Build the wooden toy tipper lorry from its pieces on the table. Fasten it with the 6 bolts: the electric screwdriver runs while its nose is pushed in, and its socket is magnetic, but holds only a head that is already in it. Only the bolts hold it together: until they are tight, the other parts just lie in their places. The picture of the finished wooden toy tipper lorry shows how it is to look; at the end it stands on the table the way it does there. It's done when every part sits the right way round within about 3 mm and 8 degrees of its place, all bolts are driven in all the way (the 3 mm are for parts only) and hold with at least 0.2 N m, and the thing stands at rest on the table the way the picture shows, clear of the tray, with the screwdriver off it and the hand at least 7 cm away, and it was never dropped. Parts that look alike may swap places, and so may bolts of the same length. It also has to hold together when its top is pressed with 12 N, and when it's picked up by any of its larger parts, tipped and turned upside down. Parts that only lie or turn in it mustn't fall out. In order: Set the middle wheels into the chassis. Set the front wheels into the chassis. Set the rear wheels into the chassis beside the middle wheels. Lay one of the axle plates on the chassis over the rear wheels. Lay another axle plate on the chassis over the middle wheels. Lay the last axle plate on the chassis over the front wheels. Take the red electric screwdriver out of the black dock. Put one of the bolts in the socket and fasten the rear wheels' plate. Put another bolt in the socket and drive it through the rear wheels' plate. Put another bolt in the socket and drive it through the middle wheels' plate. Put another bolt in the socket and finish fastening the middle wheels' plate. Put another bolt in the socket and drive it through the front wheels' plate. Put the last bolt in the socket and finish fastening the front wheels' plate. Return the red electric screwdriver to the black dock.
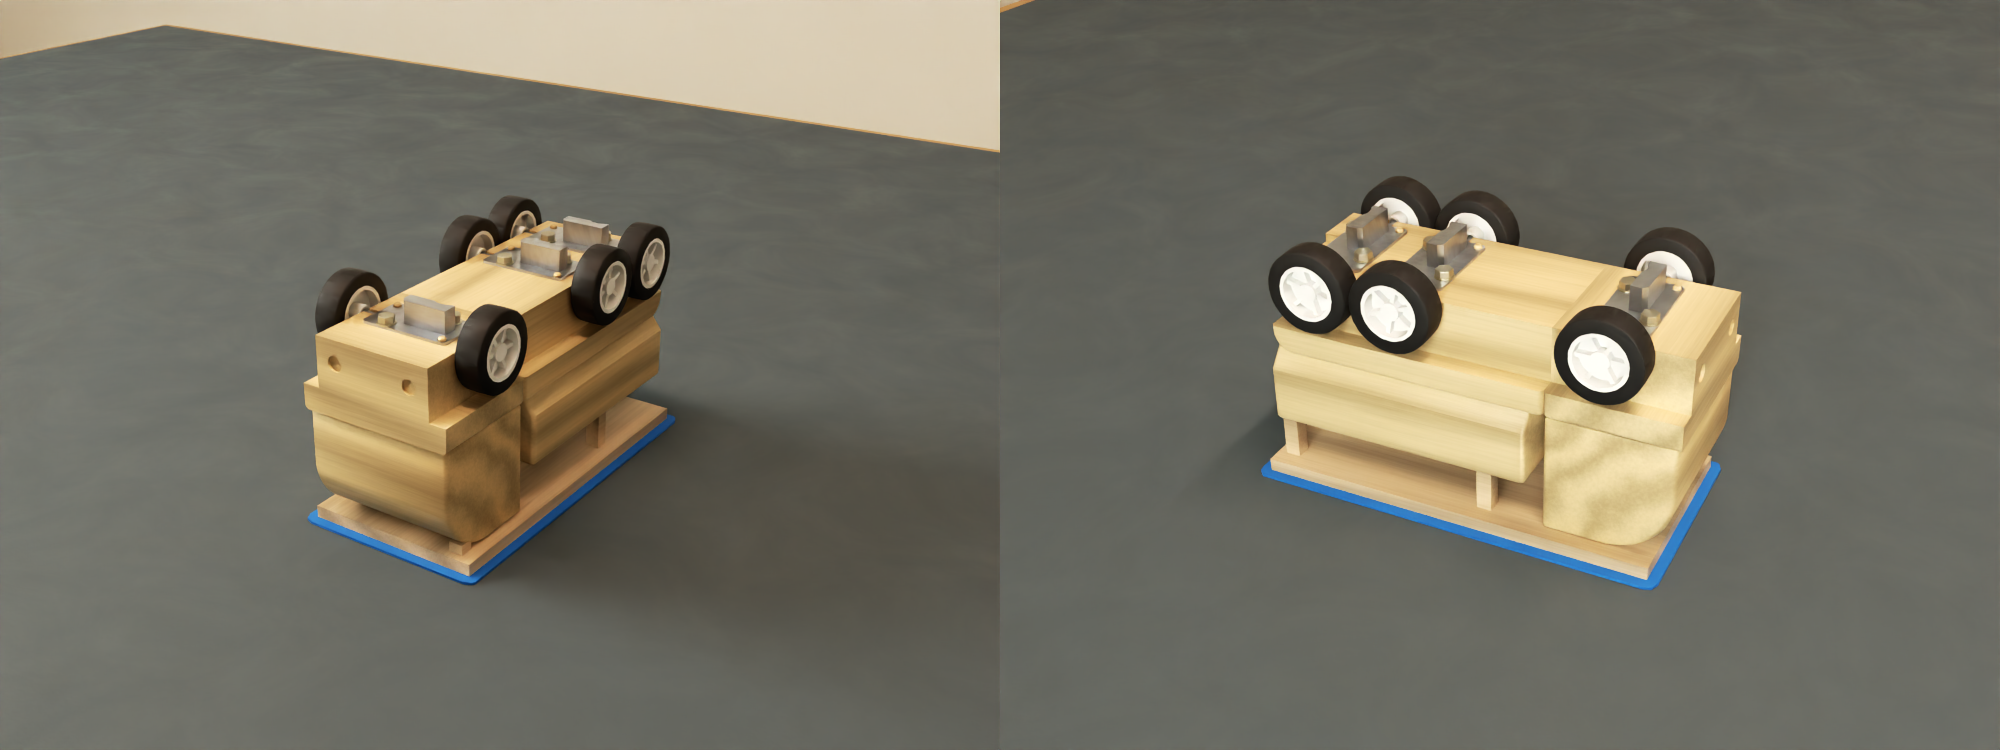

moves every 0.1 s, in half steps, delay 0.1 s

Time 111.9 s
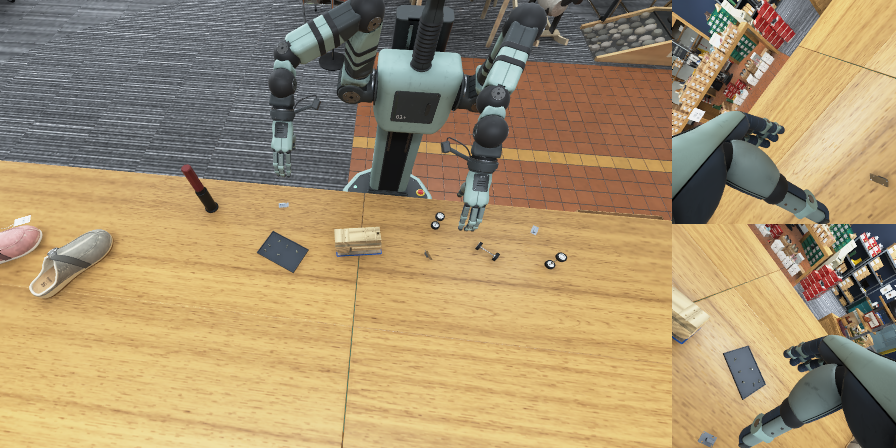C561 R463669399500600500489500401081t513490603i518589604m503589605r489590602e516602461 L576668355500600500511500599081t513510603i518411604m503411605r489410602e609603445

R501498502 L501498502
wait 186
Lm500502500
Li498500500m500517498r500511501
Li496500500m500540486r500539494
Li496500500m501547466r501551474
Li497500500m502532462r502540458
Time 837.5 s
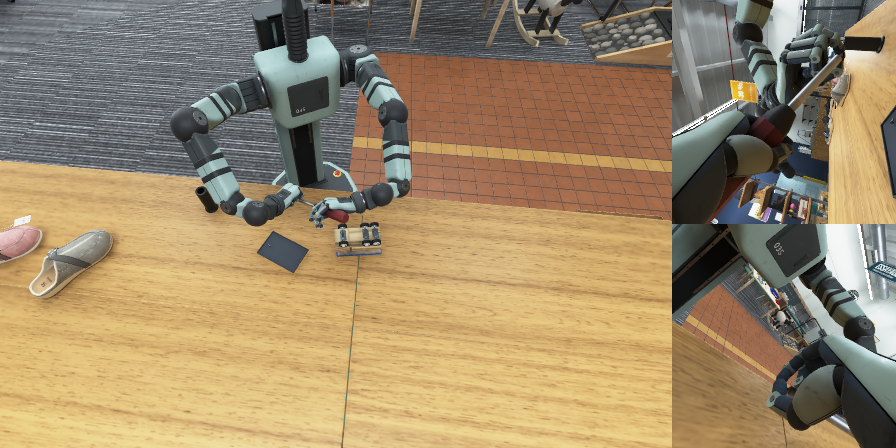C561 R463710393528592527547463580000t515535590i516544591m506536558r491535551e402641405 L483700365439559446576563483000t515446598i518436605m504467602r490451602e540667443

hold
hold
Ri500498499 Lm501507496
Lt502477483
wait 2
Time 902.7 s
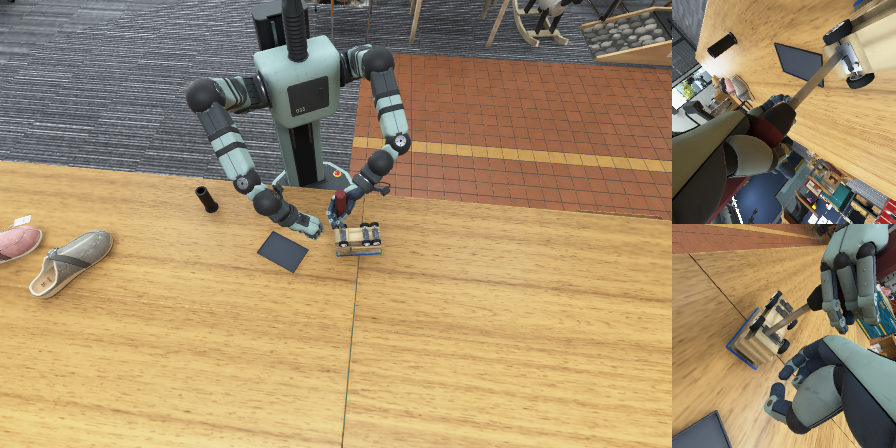C561 R476709360500600500599500489000t515530590i515549591m505537562r492534555e416626412 L499689356486534407591467475000t515446598i518436605m504467602r490451602e525632452

hold
hold
hold
hold
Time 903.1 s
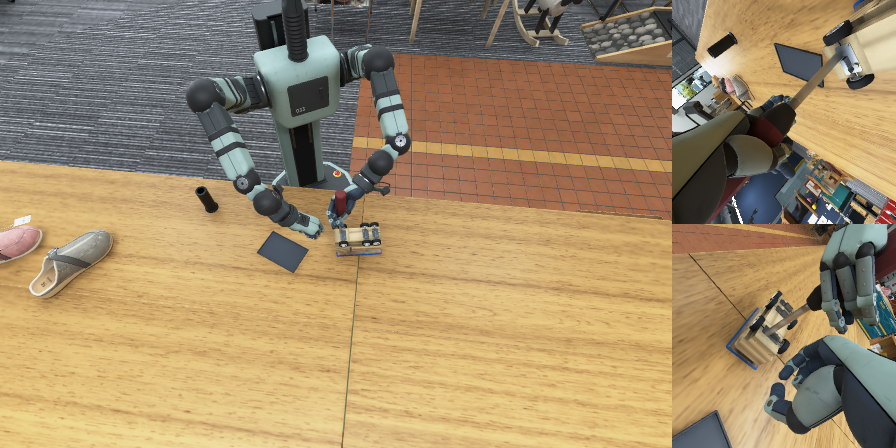C561 R476709360500600500599500489000t515530590i515549591m505537562r492534555e416626412 L500689357486534407591467475000t515446598i518436605m504467602r490451602e525632452

Lt502478485
L501506504
Lt502478484
L501506502t503476483
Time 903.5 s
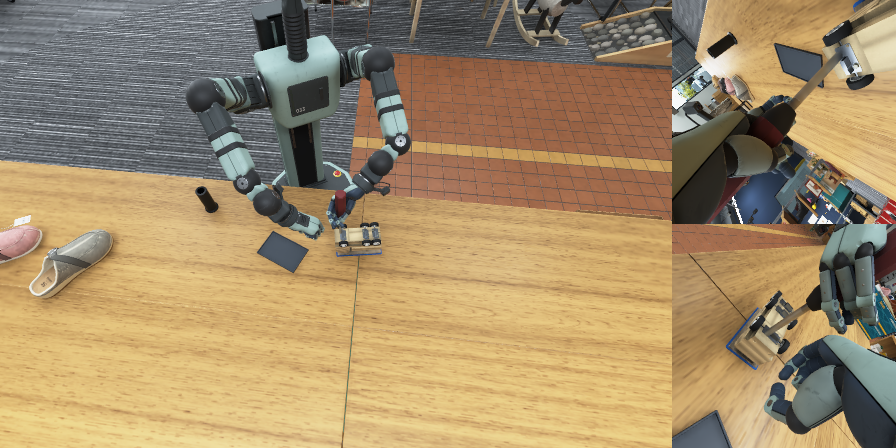C561 R476709360500600500599500489000t515530590i515549591m505537562r492534555e416626412 L500689357486534407591467475000t515448599i518436605m504467602r490451602e525632452

hold
Lt502478484
L501506504
hold
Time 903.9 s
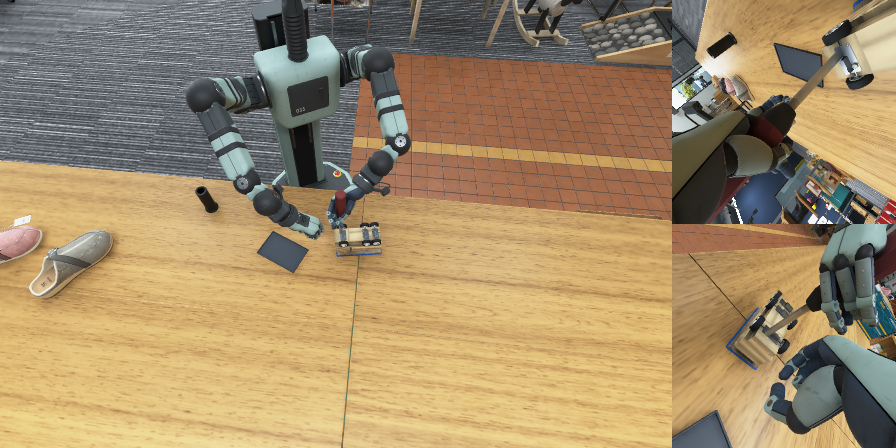C561 R476709360500600500599500489000t515530590i515549591m505537562r492534555e416626412 L500689356486534407591467475000t515446598i518436605m504467602r490451602e525632451

hold
hold
hold
Lt502479485m501506497
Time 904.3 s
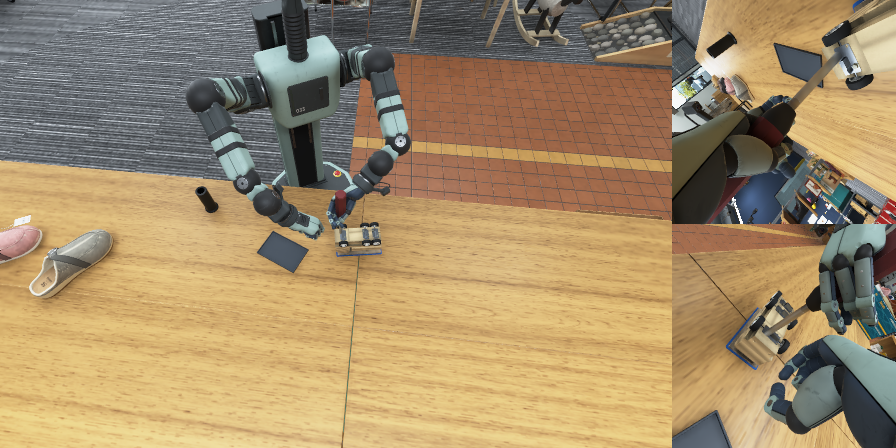C561 R476709360500600500599500489000t515530590i515549591m505537562r492534555e416626412 L500689356487534407591467475000t516446598i518436605m504467602r490451602e525632451

Lm501507496
hold
L501508504m501508495
hold
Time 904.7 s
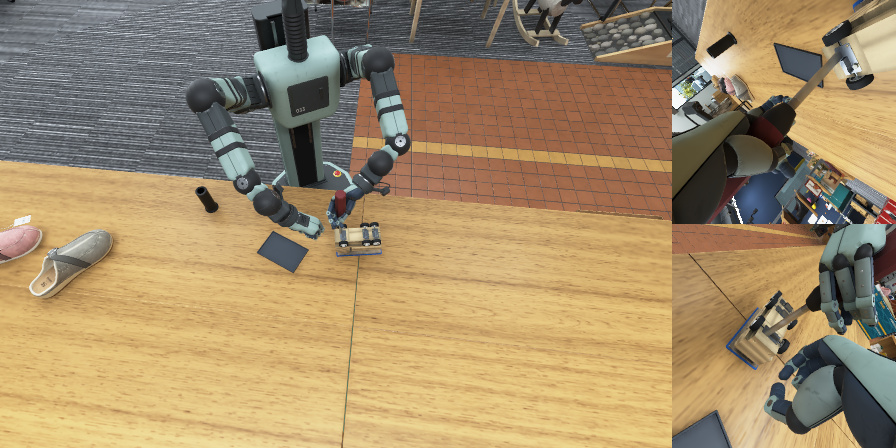C561 R476709360500600500599500489000t515530590i515549591m505537562r492534555e416626412 L499689356487534407591467475000t516446598i518436605m504467602r490451602e525632451

L503506503
hold
hold
hold
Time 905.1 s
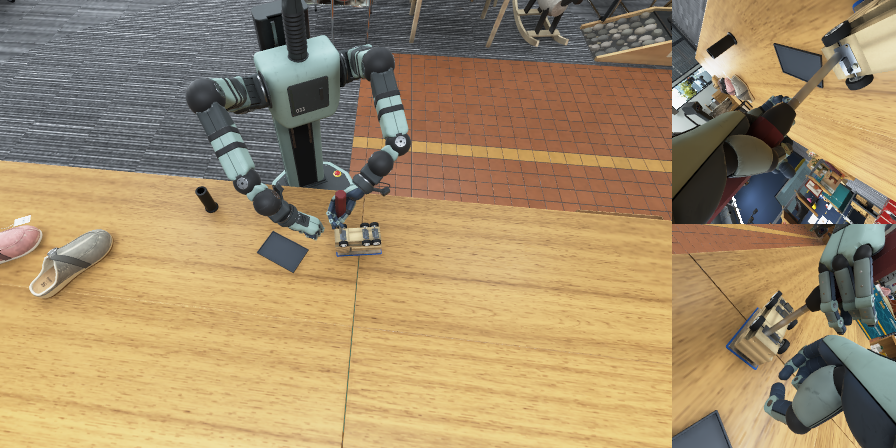C561 R476709360500600500599500489000t515530590i515549591m505537562r492534555e416626412 L500690356486534407591467475000t516446598i518436605m504467602r490451602e525632451

hold
hold
hold
Lt501479485
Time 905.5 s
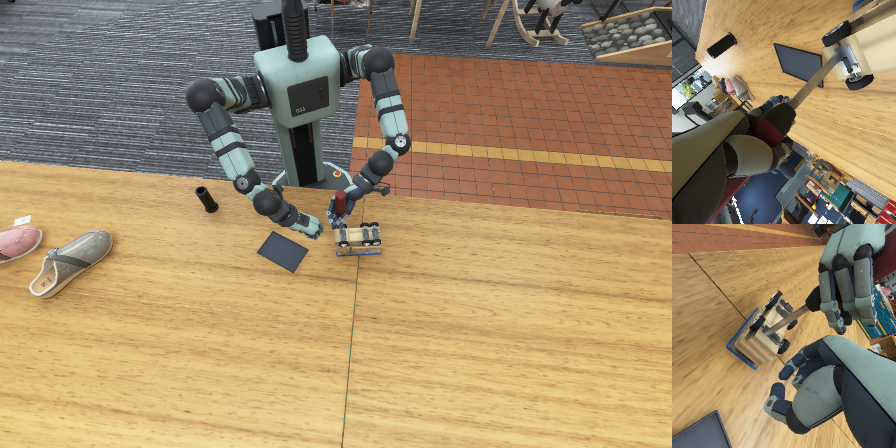C561 R476709360500600500599500489000t515530590i515549591m505537562r492534555e416626412 L500690356486534407591468475000t516446598i518436605m504467602r490451602e525632451

L500500503
L501494504
L501486504499500498500
L501480504e509494505
